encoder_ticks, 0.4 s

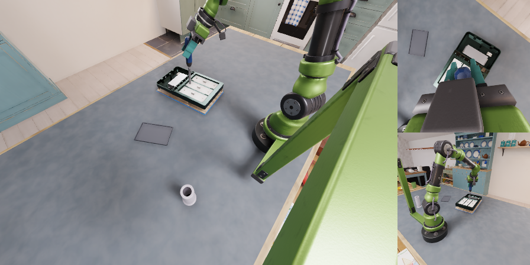R joints 22 15 15 101 18 56 -93, 476 26 218, 39 42 -82, 76 -64 3, 31. Camera 27 448 533, 36 -41 -84, -75 -67 0
2296,2221,2214,3199,2257,2687,991,31

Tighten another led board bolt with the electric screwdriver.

2294,2219,2212,3201,2248,2689,995,0
